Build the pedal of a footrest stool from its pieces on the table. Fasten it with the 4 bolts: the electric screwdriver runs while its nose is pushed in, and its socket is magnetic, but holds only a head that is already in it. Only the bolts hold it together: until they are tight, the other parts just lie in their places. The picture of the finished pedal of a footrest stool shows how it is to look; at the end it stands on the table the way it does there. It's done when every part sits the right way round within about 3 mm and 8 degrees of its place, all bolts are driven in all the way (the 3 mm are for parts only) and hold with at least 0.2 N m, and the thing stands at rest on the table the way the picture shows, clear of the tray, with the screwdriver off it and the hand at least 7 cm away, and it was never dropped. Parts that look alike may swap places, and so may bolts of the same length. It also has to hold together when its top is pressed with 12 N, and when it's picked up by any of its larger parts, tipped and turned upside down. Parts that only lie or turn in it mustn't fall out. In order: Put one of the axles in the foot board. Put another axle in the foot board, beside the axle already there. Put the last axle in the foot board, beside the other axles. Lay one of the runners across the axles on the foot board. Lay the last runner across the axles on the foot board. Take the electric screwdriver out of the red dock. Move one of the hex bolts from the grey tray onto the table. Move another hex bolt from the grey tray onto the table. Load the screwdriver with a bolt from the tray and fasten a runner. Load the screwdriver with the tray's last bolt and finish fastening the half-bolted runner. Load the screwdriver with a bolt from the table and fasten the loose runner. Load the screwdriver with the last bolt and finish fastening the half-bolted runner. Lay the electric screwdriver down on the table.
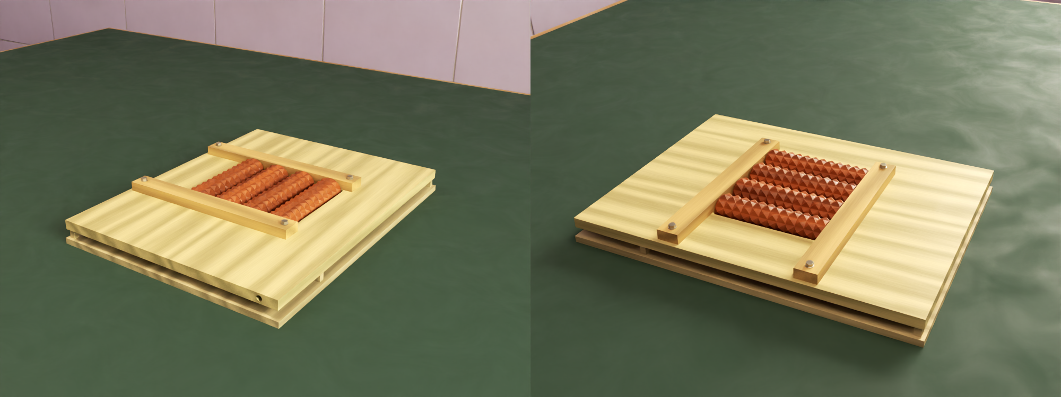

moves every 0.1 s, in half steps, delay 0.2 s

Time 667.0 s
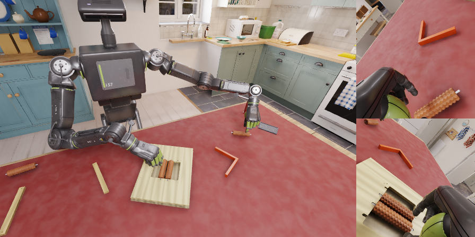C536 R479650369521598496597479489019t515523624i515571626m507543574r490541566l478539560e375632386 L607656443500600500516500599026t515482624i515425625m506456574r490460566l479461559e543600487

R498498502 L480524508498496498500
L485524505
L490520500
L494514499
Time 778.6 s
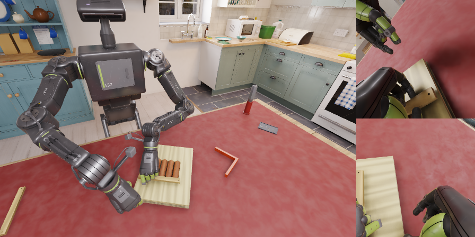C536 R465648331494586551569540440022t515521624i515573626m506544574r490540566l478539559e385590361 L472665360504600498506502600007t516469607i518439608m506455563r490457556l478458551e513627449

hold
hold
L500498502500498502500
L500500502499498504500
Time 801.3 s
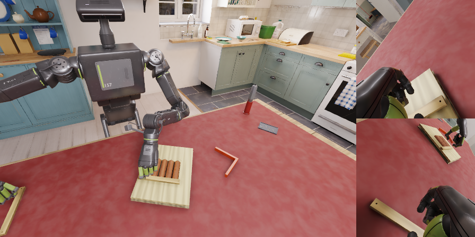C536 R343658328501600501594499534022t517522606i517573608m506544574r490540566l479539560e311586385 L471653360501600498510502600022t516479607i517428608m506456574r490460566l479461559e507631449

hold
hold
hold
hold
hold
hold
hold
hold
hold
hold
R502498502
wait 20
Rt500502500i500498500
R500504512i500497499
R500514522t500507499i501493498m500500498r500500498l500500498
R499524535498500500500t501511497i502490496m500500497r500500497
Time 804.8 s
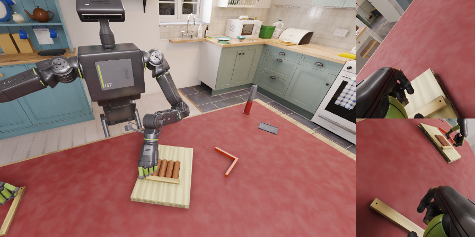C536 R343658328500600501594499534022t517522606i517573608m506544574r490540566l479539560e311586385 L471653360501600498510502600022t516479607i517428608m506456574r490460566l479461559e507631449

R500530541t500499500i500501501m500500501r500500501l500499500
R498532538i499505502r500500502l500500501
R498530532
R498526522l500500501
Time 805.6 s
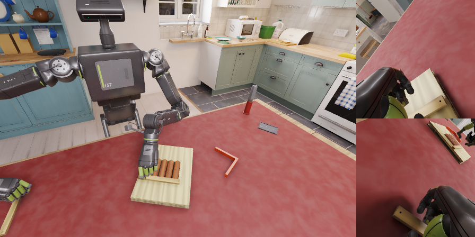C536 R342670339500600500594500534019t517523606i517570607m506544574r490540566l479539560e307585390 L471653360501600498510502600022t516479607i517428608m506456574r490460566l479461559e507631449

hold
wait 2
R502498500
hold
hold
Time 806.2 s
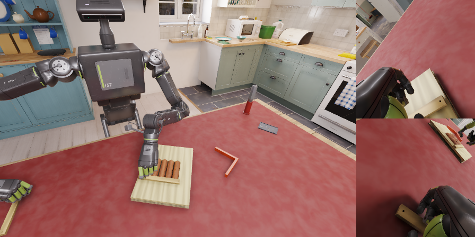C536 R342671339501600500594499534019t517523606i517570607m506544574r490540566l479539560e308586390 L471653360501600498510502600022t516479607i517428608m506456574r490460566l479461559e507631449

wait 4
R501500504
hold
R500500502
hold
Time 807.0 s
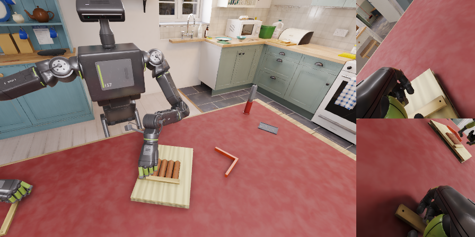C536 R342672339501600500594500534019t517523606i517570607m506544574r490540566l479539560e308586390 L471653360501600498510502600022t516479607i517428608m506456574r490460566l479461559e507631449

Rt501505500i501495500
R502498502
hold
Rt500502500i500498500
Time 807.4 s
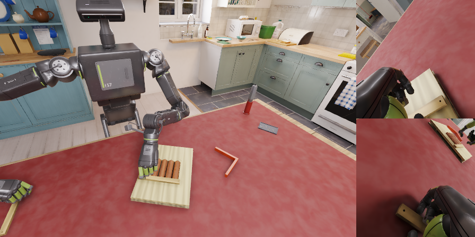C536 R342672339501600500594499534018t517524606i517570607m506544574r490540566l479539560e308586390 L471653360501600498510502600022t516479607i517428608m506456574r490460566l479461559e507631449

hold
Rt500498500i500499500
Rt500502499i501495499m500499498r500500498l500500498
R500500502t500507497i501491497m500500497r500500497l501500497
Ri501492497m500500497r500500497
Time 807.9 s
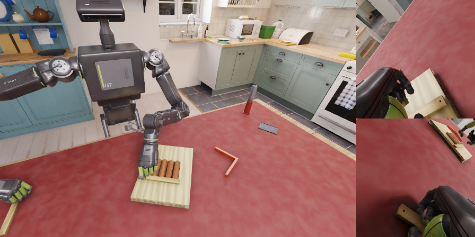C536 R342672339501600500594499534012t518528606i518565607m506544574r490540566l479539560e308586390 L471653360501600498510502600022t516479607i517428608m506456574r490460566l479461559e507631449

R502498502t501509497i502491496m500500497r500500497l501501497
Rm500500497r500500497
Rt501510496i502490496m500500497r500500497l500500498
Rm500500497r500500497l500500498
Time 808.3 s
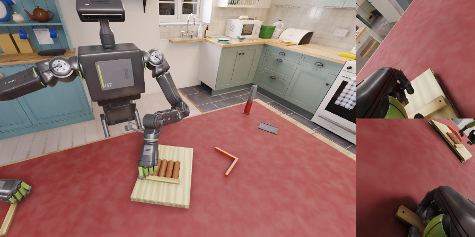C536 R342672339501600500594499534008t517530605i518561606m507544571r490540563l479539557e308586390 L471653360501600498510502600022t516479607i517428608m506456574r490460566l479461559e507631449

Rm500500497l500500498
Ri501489495m500500497r500501497l500501498
Rm500500497l500501498
Rm500500497
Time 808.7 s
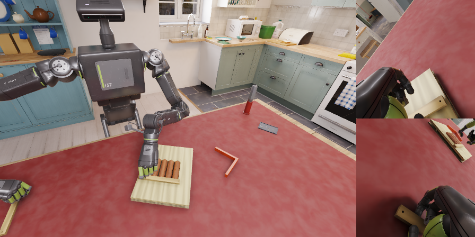C536 R342672339501600500594500534007t518531606i519562607m507544567r490540559l479540554e308586390 L471653360501600498510502600022t516479607i517428608m506456574r490460566l479461559e507631449

Rm500501498r500501499l500501499
Rl500501499
Rr500501499
Rr499501499
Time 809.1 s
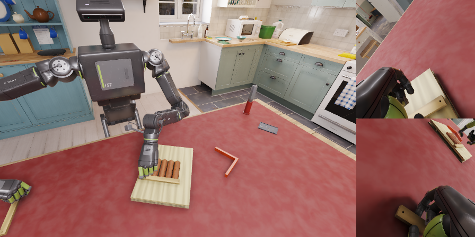C536 R342672339501600500594499534007t518531606i518562607m507544563r490541557l479541552e308586390 L471653360501600498510502599022t516479607i517428608m506456574r490460566l479461559e507631449

hold
Rr500501499
Re498546522
hold
R495500505500502502500
R497500504
hold
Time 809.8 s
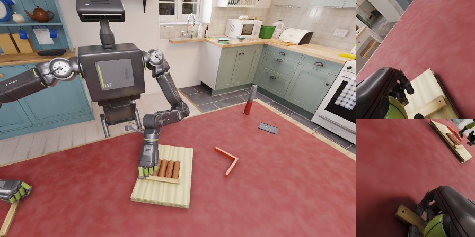C536 R343672339501600500594499534007t518531606i518562608m507545563r490543556l478542551e308591392 L471653360501600498510502600022t516479607i517428608m506456574r490460566l479461559e507631449

hold
hold
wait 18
R498496502
R498492502
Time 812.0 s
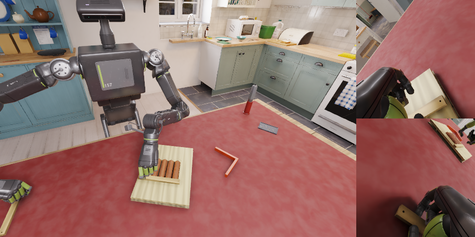C536 R342672339500600500594500533007t518531606i518562608m507545563r490543556l478542551e307592393 L471653360501600498510502600022t516479607i517428608m506456574r490460566l479461559e507631449

R498480502
R502468502500502500500
R502458502i502489494
R502452502
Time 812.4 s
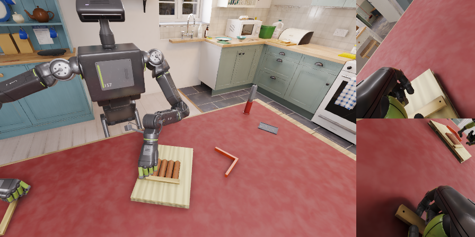C536 R342670339500600500594500533007t518531606i518562608m507545563r490543556l478542551e307590393 L471653360501600498510502600022t516479607i517428608m506456574r490460566l479461559e507631449

R502456502
R502462502
R500472502t500509496
R500480502
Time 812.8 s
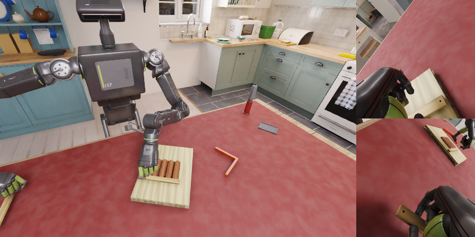C536 R342661339500600500595500533007t518531606i518562608m507545563r490543556l478542551e305585394 L471653360501600498510502600022t516479607i517428608m506456574r490460566l479461559e507631449

hold
hold
hold
hold
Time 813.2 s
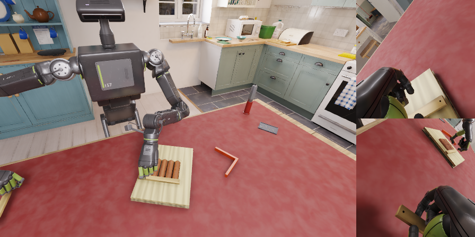C536 R342658339500600500595500533007t518531606i518562608m507545563r490543556l478542551e304582395 L471653360501600498510502600022t516479607i517428608m506456574r490460566l479461559e507631449

hold
R502496502
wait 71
R504496503500498500500
R522494513501494496500 L503494505498502508500
R544490523500492490500 L507492507497502516500
R565488533502488482500 L512490511495504524500
R580486538500482478500 L514488513492504529500
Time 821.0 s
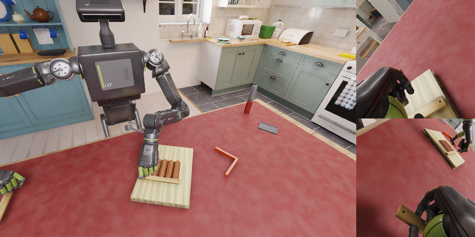C536 R344657340501600500594498535007t518531606i518562608m507545563r490543556l478542551e304583395 L471653360499600497510503599022t516479607i517428608m506456574r490460566l479461559e508631449

R589488544501480476500 L514488513492504531500
R589488546501482476500 L512488513494504531500
R587490546501482474500i502488493 L512488513493504533500
R585490545501482474500 L512490511493504533500
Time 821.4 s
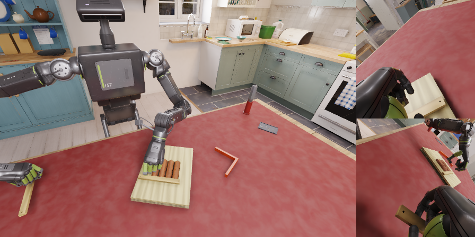C536 R361655348517599502588484546007t518531606i518562608m507545563r490543556l478542551e304584395 L473651362479597493512510599022t516479607i517428608m506456574r490460566l479461559e511632456

R585488545503480474500 L512490511493504533500
R587488546503480474500e521538488 L510490512493504533500
R587488544501482476500 L512490513491504533500
R589488544501482476500 L512490513491504533500
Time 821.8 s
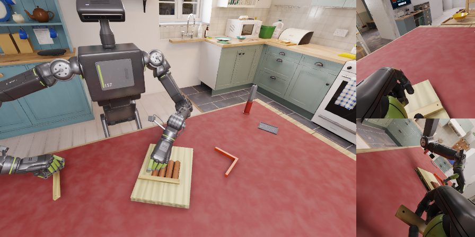C536 R381653358535594507575468557007t518531606i518562608m507545563r490543556l478542551e307591394 L474648364455588490512518598022t516479607i517428608m506456574r490460566l479461559e513634463

R587490544501480476500 L510490512493504533500
R588492542501480474500 L510490512493504533500
R589492542501482474500 L510492510493504533500
R589490544501482476500e552552486 L510492510493504533500
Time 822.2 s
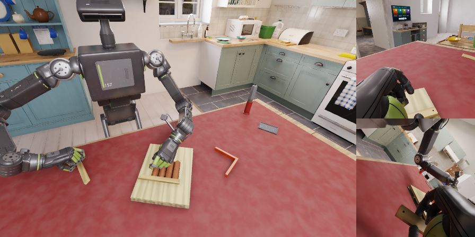C536 R401650368550586515559454567007t518531606i518561608m507545563r490543556l478542551e313601391 L476646366434574487509526596022t516479607i517428608m506456574r490460566l479461559e512635469

R587490544501482476500 L508492512493504533500
R588490542501482476500t499509496 L510490512491504533500
R591490543501480474500 L510490512491504533500
R594488541501480474500e582546486 L510490510494504531500
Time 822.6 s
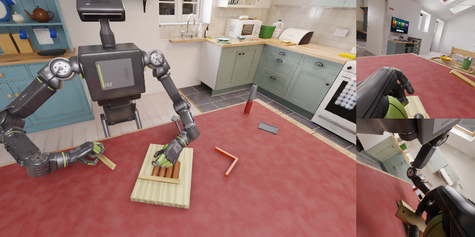C536 R421648377562574524539444573007t518531606i518561608m507545563r490543556l478542551e325614388 L477643368417554485504532595022t516479607i517428608m506456574r490460566l479461559e509638471

R594490541501482476500 L506494509494504529500
R592492541501482476500 L504494509493504525500
R586492540500484478500 L503496507496504520500
R573490535502486480500 L501496504498502512500
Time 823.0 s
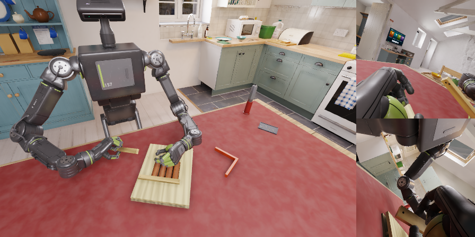C536 R442646386571561534516438577007t517531607i518562608m507545563r490543556l478542551e342624385 L479641370406532485498538592022t516479607i517428608m506456574r490460566l479461559e503641470

R552492527501488484500e558512497 L499496504499500506500
R533496519500492490500
R515496509t501508496
hold
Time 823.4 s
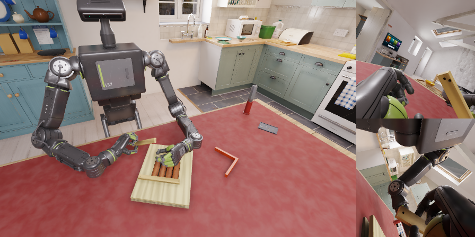C536 R458644394575549544497436577007t517531606i518562608m507545563r490543556l478542551e359630385 L479640371403521486496540592022t516479607i517428608m506456574r490460566l479461559e501642469

hold
R500498500
hold
R500498502
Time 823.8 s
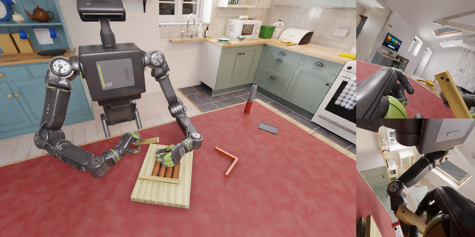C536 R460644395575548545495436577007t518531607i518561608m507545563r490543556l478542551e362631385 L479640371403521486496540592022t516479607i517428608m506456574r490460566l479461559e501642469

hold
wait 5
Rt499509496
hold
hold
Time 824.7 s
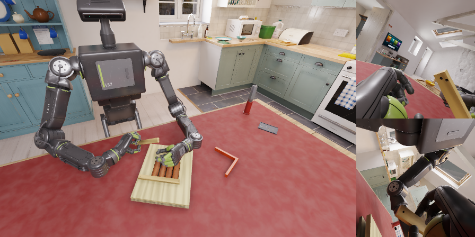C536 R460644395575548545495436577007t518531607i518561608m507545563r490543556l478542551e362631385 L479640371403521486496540592022t516479607i517428608m506456574r490460566l479461559e501642469

hold
hold
hold
hold
hold
hold
Rt500509496
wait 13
Rt501509496
hold
hold
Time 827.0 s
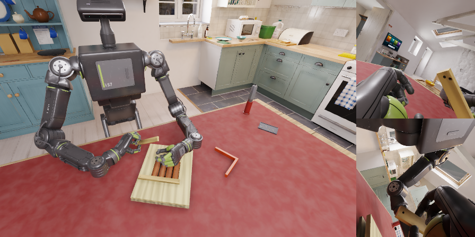C536 R460644395575548545495436577007t517531607i518561608m507545563r490543556l478542551e362631385 L479640371403521486496540592022t516479607i517428608m506456574r490460566l479461559e501642469

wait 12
Rt500509496
hold
hold
hold
hold
hold
hold
hold
hold
hold
L502498502498500498500
L507498504496502491500
L513496507493504482500
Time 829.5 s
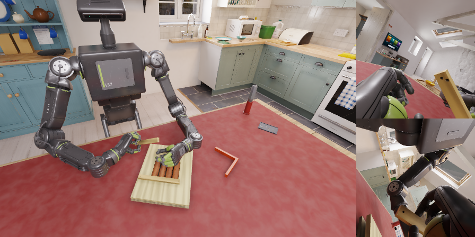C536 R460644395575548545495436577007t518531607i518561608m507545563r490543556l478542551e362631385 L479640371403521486496540592022t516479607i517428608m506456574r490460566l479461559e501642469

L518496510489506475500
L524496513487508471500
L527496516488506469500
L525496517486506469500
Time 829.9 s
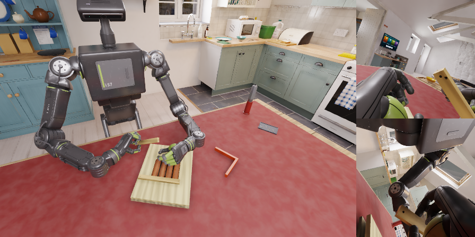C536 R460644395575548545495436577007t518531607i518561608m507545563r490543556l478542551e362631385 L482640372406532487503545589022t516479607i517428608m506456574r490460566l479461559e504640469

L523498517486508467500
L524496515486508467500
L524496513486508469500
L524498513486508469500
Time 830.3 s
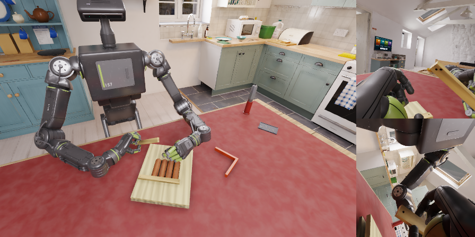C536 R460644395575548545495436577007t518531607i518561608m507545563r490543556l478542551e362631385 L488641375416553488519551584022t516479607i517428608m506456574r490460566l479461559e511637470

L524498515486506467500
L524496515486506469500
L524498515486508469500
L522498514486508469500
